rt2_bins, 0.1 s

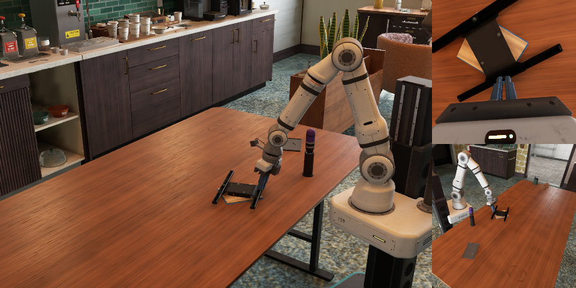R 293 -330 46, 12 -22 -97, -97 -23 -7, 6. Base. Camera 1498 866 930, -59 -71 -39, -77 64 0

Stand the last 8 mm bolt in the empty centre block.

0 129 128 128 128 128 128 255 128 128 128
